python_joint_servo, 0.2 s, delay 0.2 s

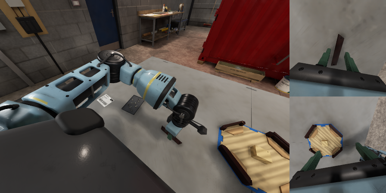R joints 135 60 -80 96 -80 111 -68, 499 -371 292, 0 0 -100, -96 -29 0, 110. L joints 120 24 -105 108 -95 76 -14, 444 67 37, 0 0 -100, -99 15 0, 45. Torso joints 360. Base. Head 38 45. Camera 195 50 504, 56 43 -71, 61 -79 0
right.servo_j([2.355, 1.043, -1.403, 1.669, -1.392, 1.936, -1.193])
right.gripper.move(0.110)
left.servo_j([2.095, 0.419, -1.827, 1.892, -1.662, 1.333, -0.244])
left.gripper.move(0.045)
torso.move(0.360)
base.move(0.000, 0.000, 0.000)
head.move(0.661, 0.785)

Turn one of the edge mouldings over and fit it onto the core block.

left.servo_j([2.053, 0.412, -1.851, 1.872, -1.707, 1.304, -0.245])
head.move(0.659, 0.785)
